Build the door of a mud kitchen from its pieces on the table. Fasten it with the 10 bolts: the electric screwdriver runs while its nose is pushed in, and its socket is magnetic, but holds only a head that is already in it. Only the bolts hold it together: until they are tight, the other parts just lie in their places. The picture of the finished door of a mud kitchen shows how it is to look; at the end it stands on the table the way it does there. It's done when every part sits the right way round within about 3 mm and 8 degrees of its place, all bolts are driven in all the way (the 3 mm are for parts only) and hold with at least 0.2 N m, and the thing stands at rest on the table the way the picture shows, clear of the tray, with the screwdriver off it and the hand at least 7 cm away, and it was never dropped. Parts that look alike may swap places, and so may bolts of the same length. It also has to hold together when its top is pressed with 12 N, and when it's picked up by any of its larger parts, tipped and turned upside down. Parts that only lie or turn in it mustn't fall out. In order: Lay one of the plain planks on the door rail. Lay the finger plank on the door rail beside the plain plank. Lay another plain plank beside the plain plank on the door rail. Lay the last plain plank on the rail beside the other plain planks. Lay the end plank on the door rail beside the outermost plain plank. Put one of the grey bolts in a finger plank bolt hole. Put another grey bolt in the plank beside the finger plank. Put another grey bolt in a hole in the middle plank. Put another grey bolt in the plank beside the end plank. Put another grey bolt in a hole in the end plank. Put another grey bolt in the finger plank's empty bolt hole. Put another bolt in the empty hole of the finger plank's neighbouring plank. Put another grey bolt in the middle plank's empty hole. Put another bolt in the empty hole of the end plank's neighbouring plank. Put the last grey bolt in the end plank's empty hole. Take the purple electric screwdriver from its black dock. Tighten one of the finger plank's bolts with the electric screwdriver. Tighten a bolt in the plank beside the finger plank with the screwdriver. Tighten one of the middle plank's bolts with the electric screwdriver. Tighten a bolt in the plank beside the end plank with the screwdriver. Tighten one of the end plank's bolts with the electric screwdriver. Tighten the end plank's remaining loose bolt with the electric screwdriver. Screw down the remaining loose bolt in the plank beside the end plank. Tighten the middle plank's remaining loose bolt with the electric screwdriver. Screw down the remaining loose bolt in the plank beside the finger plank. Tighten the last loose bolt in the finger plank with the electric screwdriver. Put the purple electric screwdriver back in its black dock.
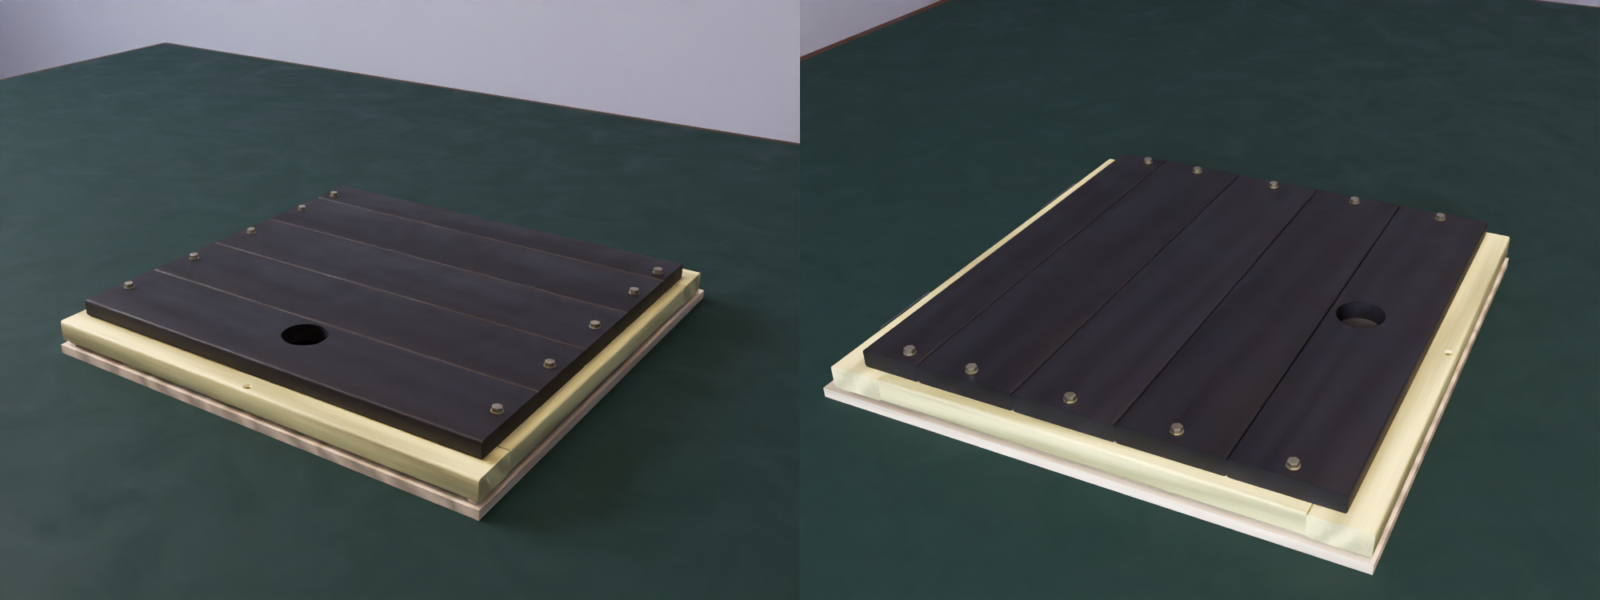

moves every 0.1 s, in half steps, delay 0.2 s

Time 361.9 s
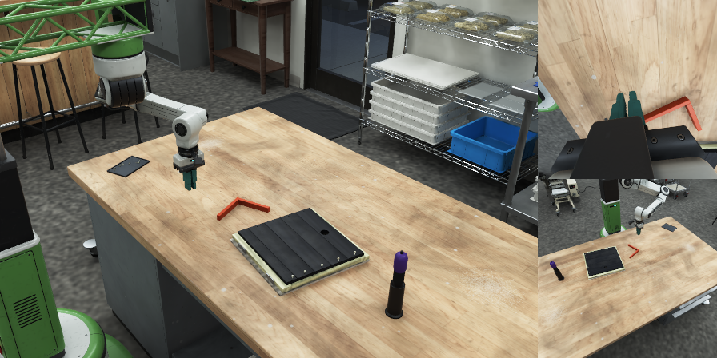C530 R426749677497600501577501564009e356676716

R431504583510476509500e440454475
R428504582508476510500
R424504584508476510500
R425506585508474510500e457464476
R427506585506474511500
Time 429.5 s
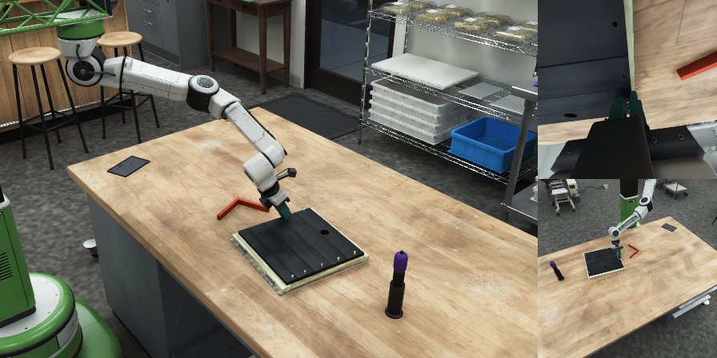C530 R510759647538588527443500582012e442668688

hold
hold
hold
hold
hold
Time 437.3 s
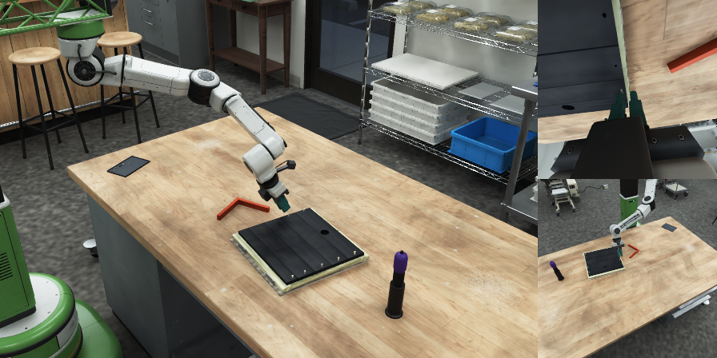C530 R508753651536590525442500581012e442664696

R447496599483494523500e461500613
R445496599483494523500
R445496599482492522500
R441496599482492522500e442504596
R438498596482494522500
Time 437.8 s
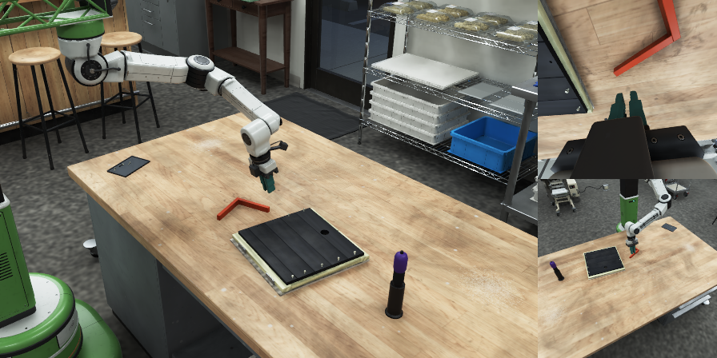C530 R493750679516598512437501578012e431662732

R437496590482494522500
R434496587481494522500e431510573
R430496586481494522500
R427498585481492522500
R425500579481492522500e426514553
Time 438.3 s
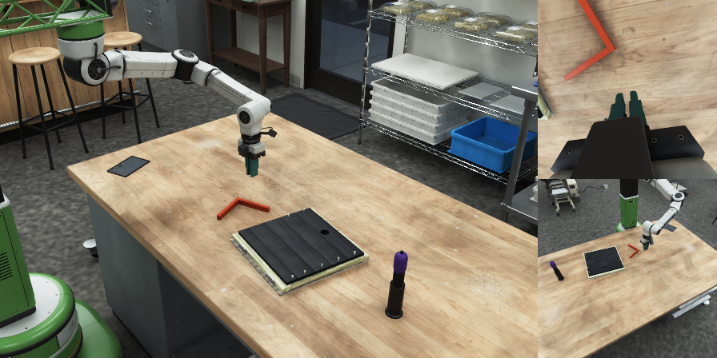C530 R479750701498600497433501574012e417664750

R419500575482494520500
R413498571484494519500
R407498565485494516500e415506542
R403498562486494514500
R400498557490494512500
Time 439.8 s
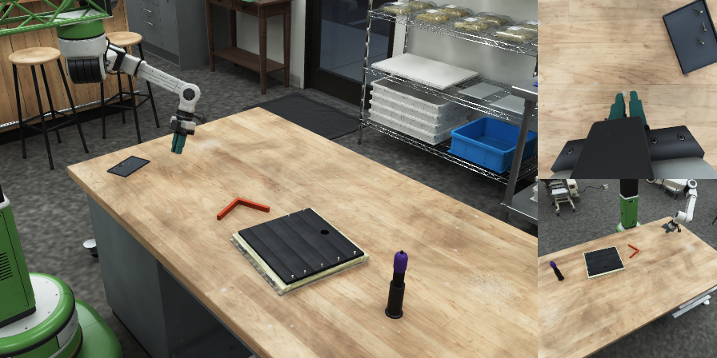C530 R402750744474592469424500564012e343664776

R390510503501498502500
R389510501
R387508502e393498453
R392508502498500501500
R397510500
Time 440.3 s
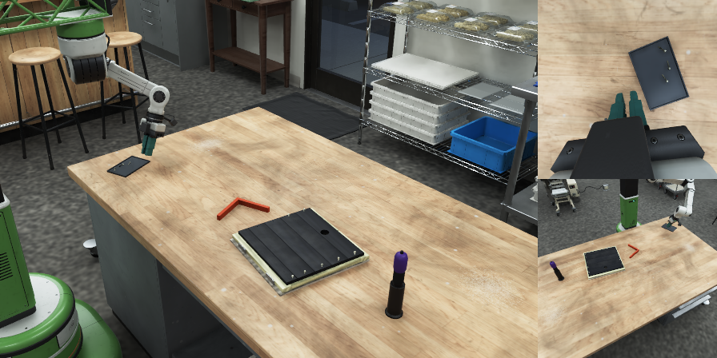C530 R369753746474592469423499564012e309659767

R411510501
R430508501
R451508501
R468506499
R485502499
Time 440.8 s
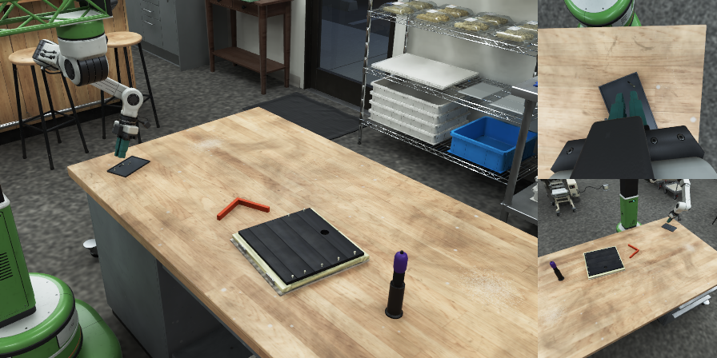C530 R346756746474591469423500564012e293656756

R496500500
hold
hold
hold
hold
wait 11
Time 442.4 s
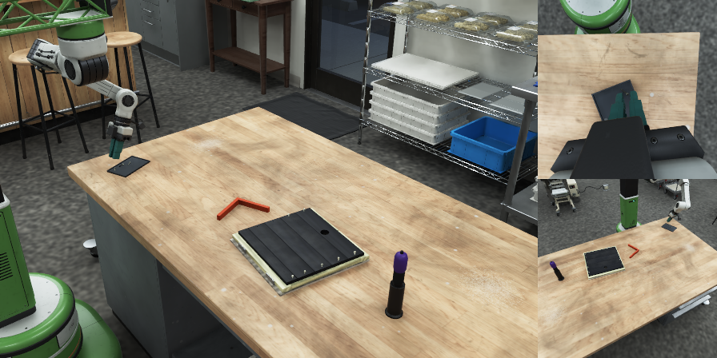C530 R343756746474591469423500564012e291656755

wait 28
R501502502495500504500
R501506504490500508500
R505512507482500515500
R508514510475500520500
R511516511474498522500e557550528
R509514512472498523500e553560516
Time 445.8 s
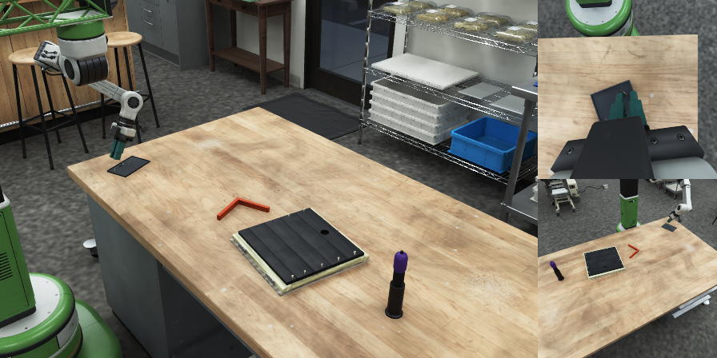C530 R344758747467585460423500564012e296658758

R511512511474498521500
R511512511475500520500
R508510510479500518500
R505508509484500514500
R505510507490500508500
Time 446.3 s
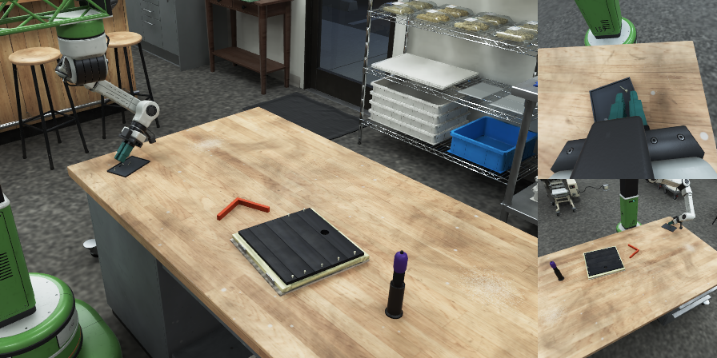C530 R347762751452564440422500562012e314673765

R503514503493500505500
R501514502
R500512500
R500508500
R500504500
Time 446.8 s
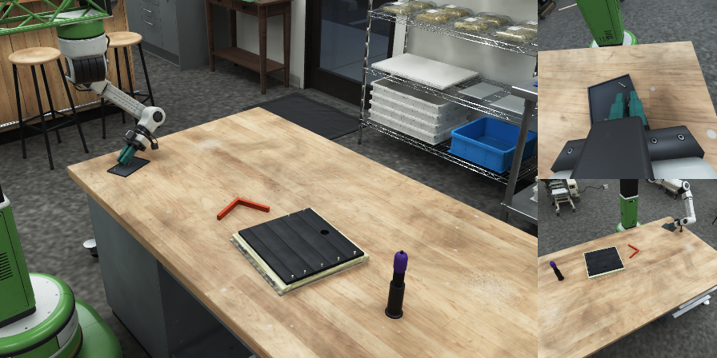C530 R347765752449558436422500562012e319677765

hold
R500502500500500500488
hold
hold
hold
hold
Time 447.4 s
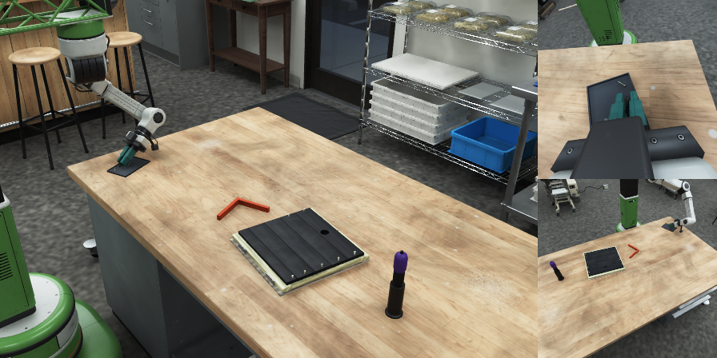C530 R348766752449557436422500562012e320678765

hold
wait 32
R501492497
R501470497
R511452489504500499500
R536448470509500495500
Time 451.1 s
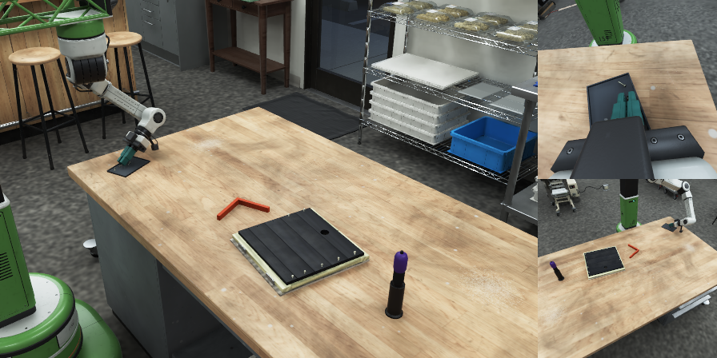C530 R348764751449558436422500563006e319676766

R559456452513500489500e491478505
R574474440516500486500
R583490437516500486500
R588496433518498485500e530516506
R587494435518498485500
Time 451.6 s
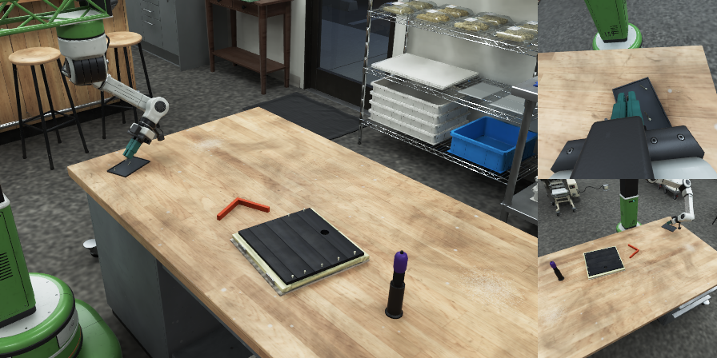C530 R358754743453567442422500563006e316672767

R586494434518500485500
R586494434520500484500
R586490434520500484500
R584490434518500485500e574516511
R586492434518500485500
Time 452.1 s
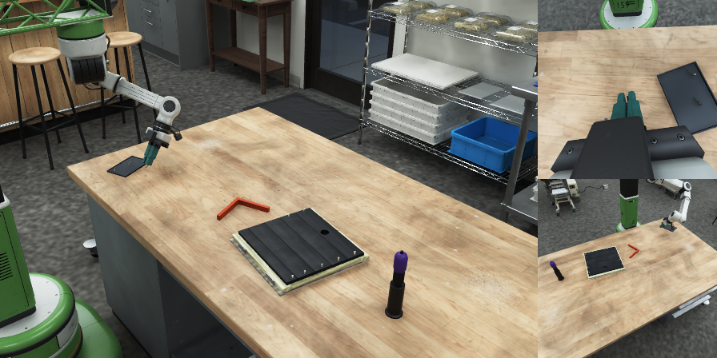C530 R382753725463581455422499563006e327677769

R586494434520500484500
R586494434520500484500
R586494434519500482500
R587496431517500483500
R587498429518500485500
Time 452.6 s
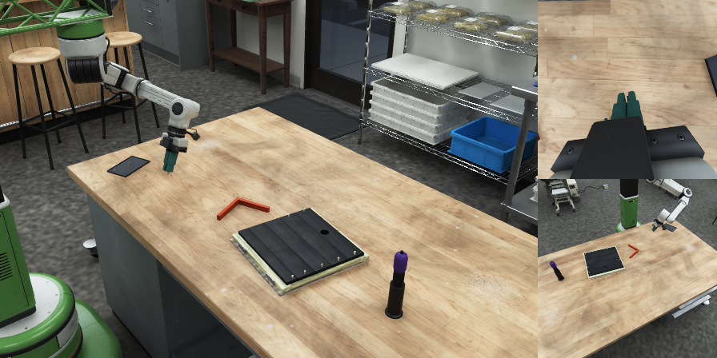C530 R405751708475592471422499563006e351682770

R587498431520498484500
R586496434520498484500
R585496436520500484500
R584498434520500484500
R586500434519500482500
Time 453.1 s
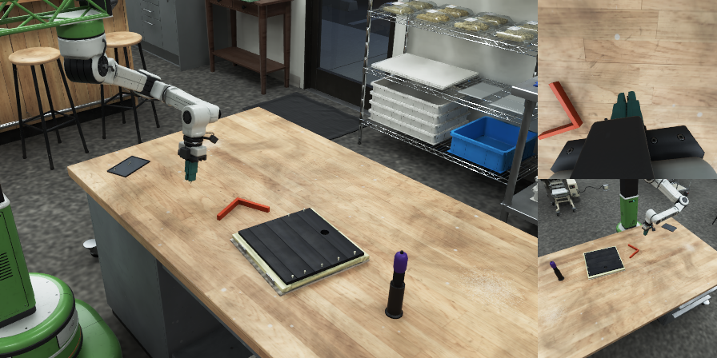C530 R430750688490599489422499562006e389687759

R589500430519500482500e609490425
R587498431520500484500
R587496431520500484500
R588498433520502484500
R589498435519502482500
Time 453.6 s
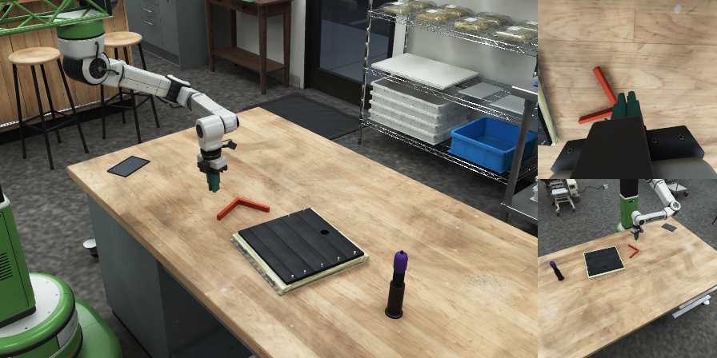C530 R453750670504600506421499562006e417685738

R588498437519500482500
R588500437518500485500
R590502437518500485500e553472391
R590500437520500484500
R584498439520502484500
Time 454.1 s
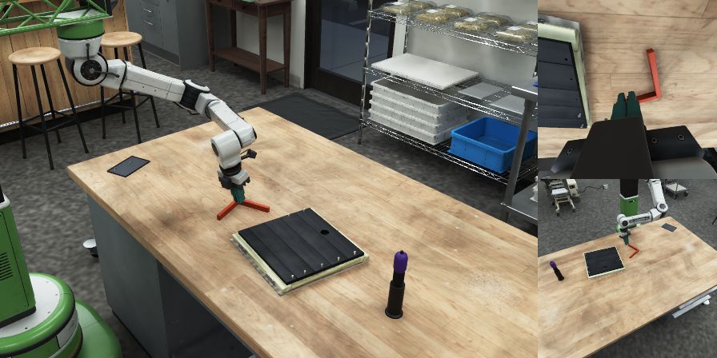C530 R474750654516596522421499562006e431681716

R573504445516502486500
R557514459512500487500
R538524475507500491500
R520524490
R506518500
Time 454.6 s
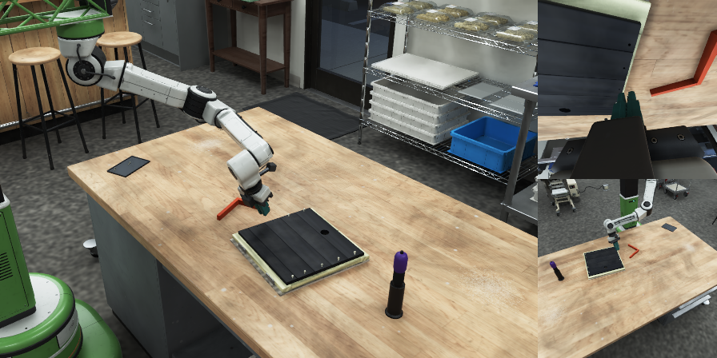C530 R494752637528589537421500562006e439676684

R503510501
hold
hold
R499498503
hold
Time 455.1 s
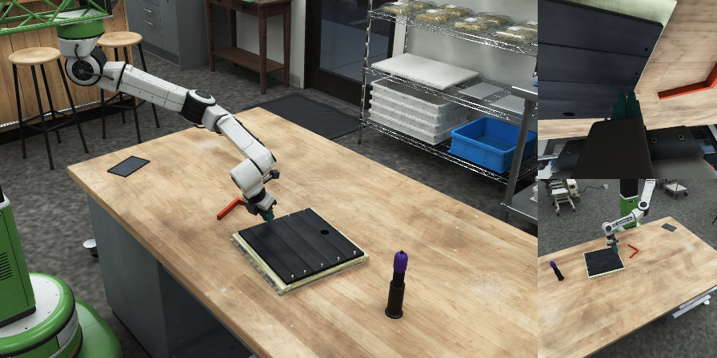C530 R496755637529588537422500562006e438678683

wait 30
R500500500
R503502503
R507504506
R507504506
R504506505
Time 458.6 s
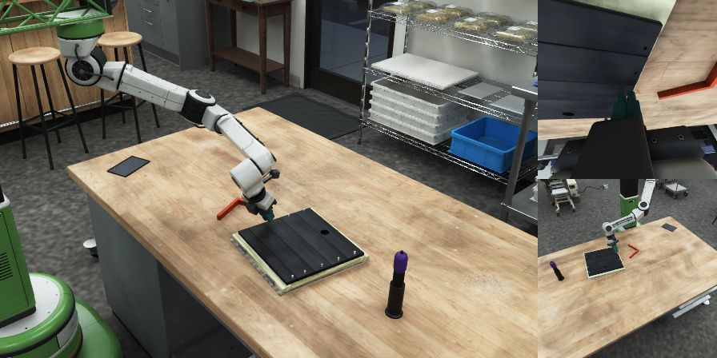C530 R496756637529588537422500562006e438678683

R501506504
R501508502
R501508502
R500508500
R500506500
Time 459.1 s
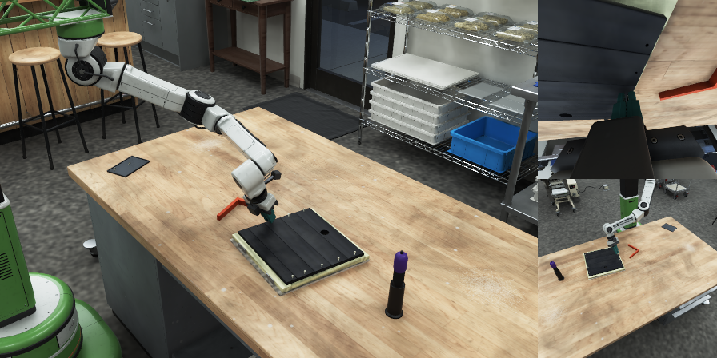C530 R497757638529588537422500562006e438678683

R500500500
hold
hold
hold
hold
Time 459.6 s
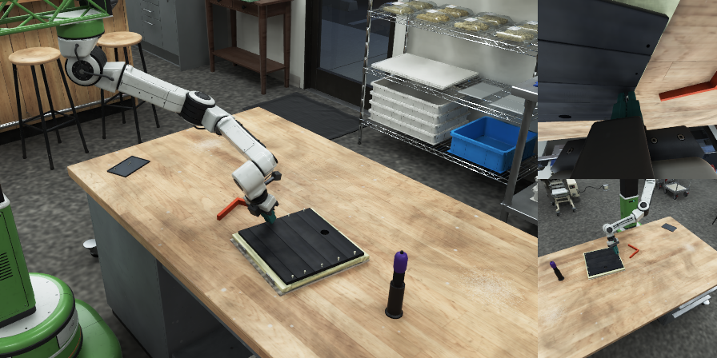C530 R498758639530588537422500562006e438679683

hold
hold
hold
hold
hold
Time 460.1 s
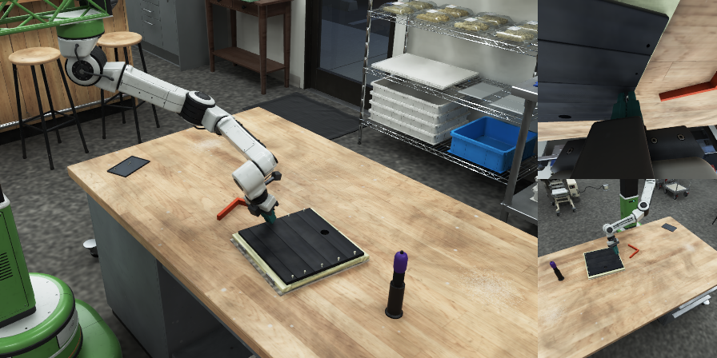C530 R498758639530588537422500562006e438679683

R497500499
hold
R497502499
R499502498501500502500
hold
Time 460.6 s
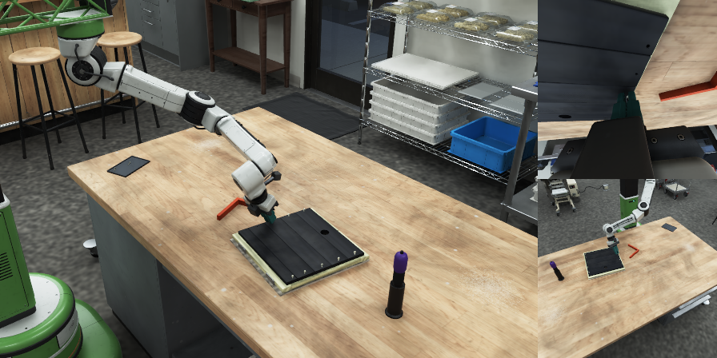C530 R498758639530588537422500562006e438679683

R501502497
hold
hold
R500502500
R499502503
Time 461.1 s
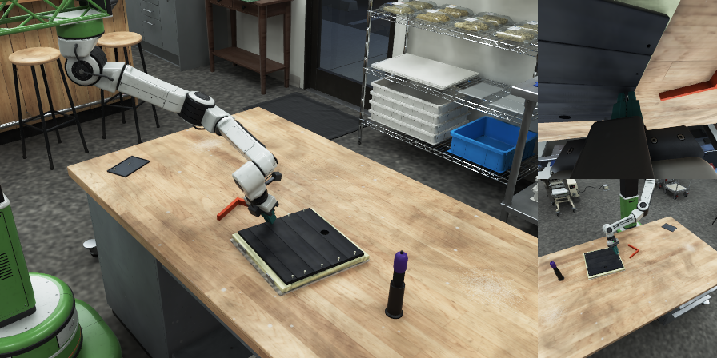C530 R498758638529588538421499562006e438679682

hold
R496500501
hold
R497498499
R497500497
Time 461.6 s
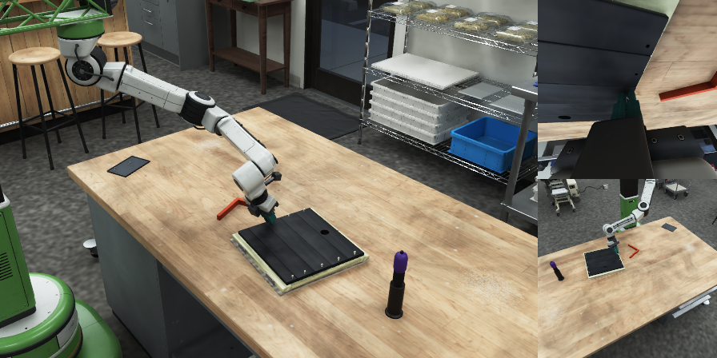C530 R498758639530588537422500562006e438679683

R499500496
hold
hold
R499498498
hold
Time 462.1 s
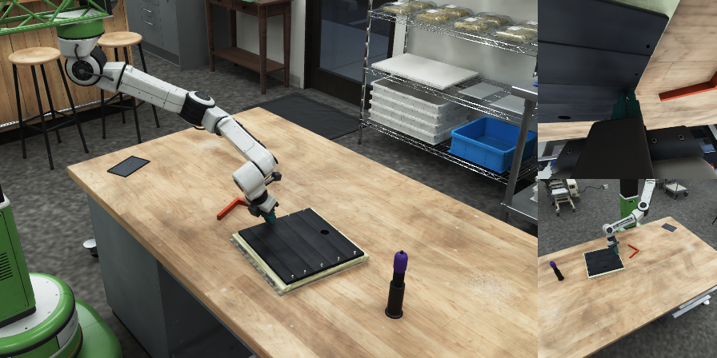C530 R498758639529588538422500562006e438679682

hold
hold
hold
hold
hold
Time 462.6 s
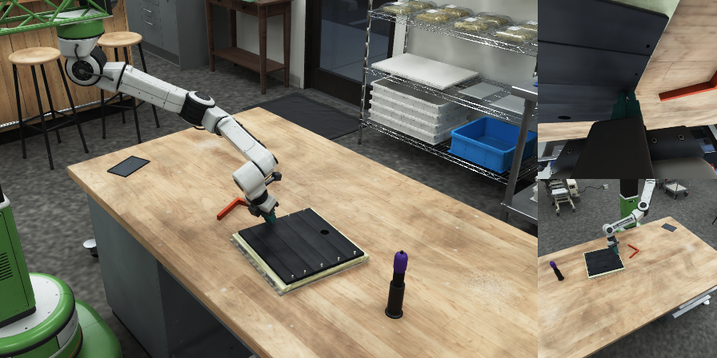C530 R498758639529588538422499562006e438679682

hold
R499500498
R499502498
hold
R500502500500500500514
R500500500500500500505
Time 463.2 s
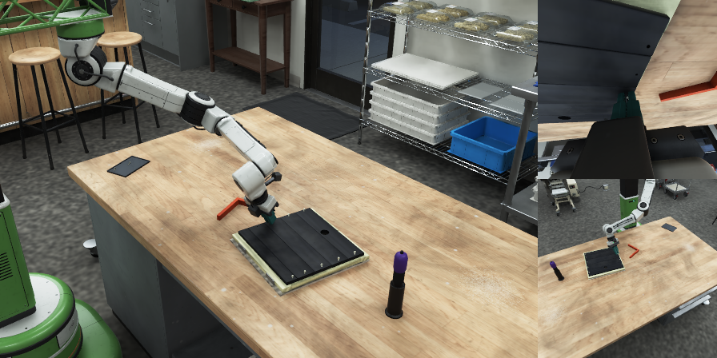C530 R498759639529588538422499562006e438679682

hold
hold
hold
hold
hold
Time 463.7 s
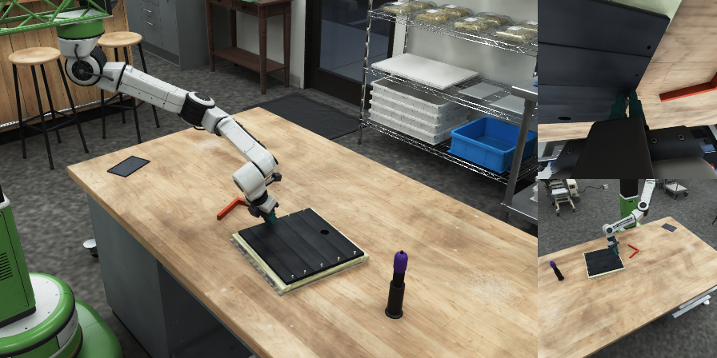C530 R498759639529588538422499562011e438679682

hold
hold
hold
hold
hold
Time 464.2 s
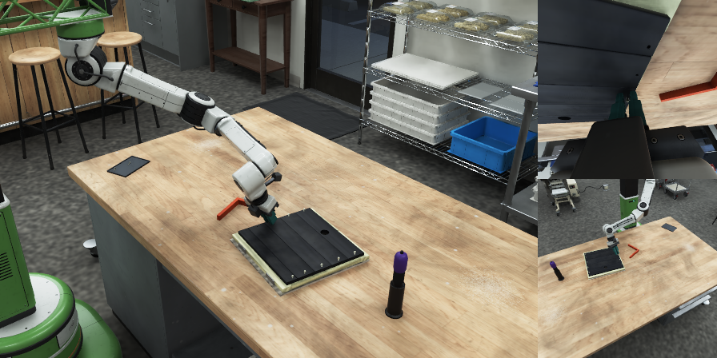C530 R498759639529588538422499562011e438679682

hold
hold
hold
hold
hold
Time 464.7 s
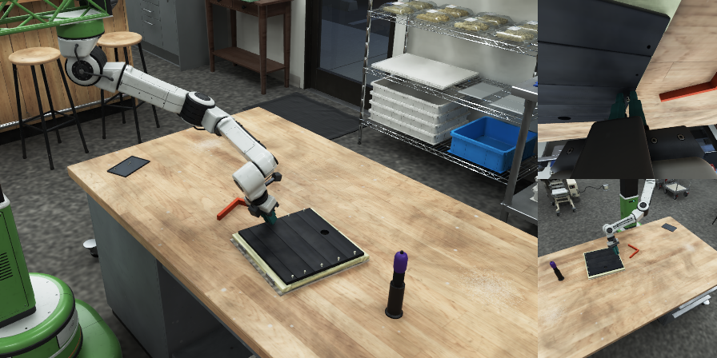C530 R498759639529588538422499562011e438679682

hold
hold
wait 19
R496486501
R489464506498500501500
R470458522494498502500
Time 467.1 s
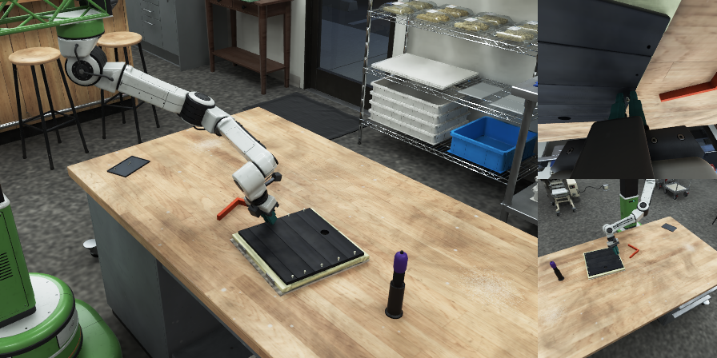C530 R498758639529588538422499562011e438679682

R442468545491494505500
R422482561488494509500
R416490566486494509500e474514612
R414498566486492509500
R412500567488492509500
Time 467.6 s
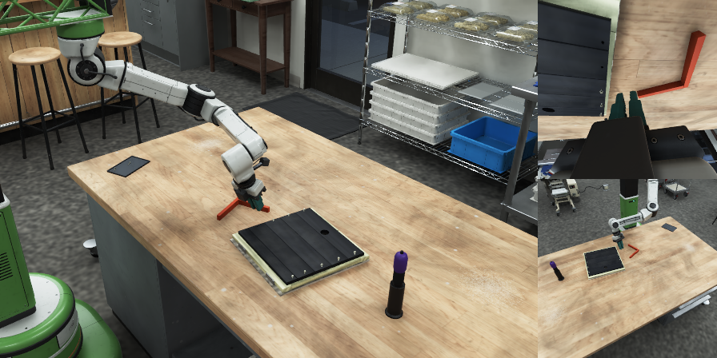C530 R482750650524592531419501559011e435680706

R413502569489492511500
R413502569487492511500
R412504567487492511500e434516593
R411500565486492509500
R411498565486492509500
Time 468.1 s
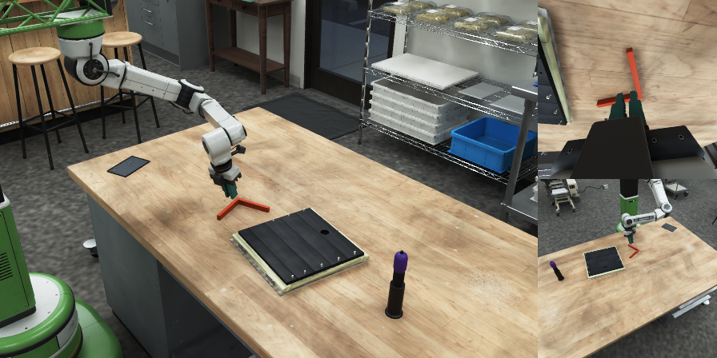C530 R462751666516596522416501554011e424684728

R409498566486492509500
R409500566486494509500
R409502566486494509500
R409502566486492509500
R411502565486492509500
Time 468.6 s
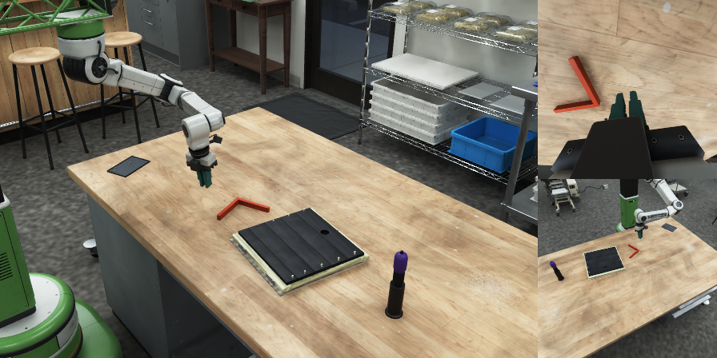C530 R436751686507599509412502548011e396687755

R413502564486492509500
R414502566486494509500
R414502566486494507500
R414502566486494507500
R416504566486492507500
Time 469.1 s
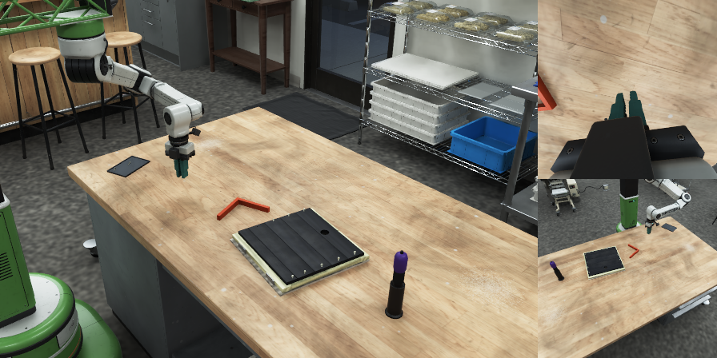C530 R413751703500600497409501542011e362681769

R415506564486492507500
R415508564485494506500
R416508566485494506500
R416510568485492506500
R415512564486492507500
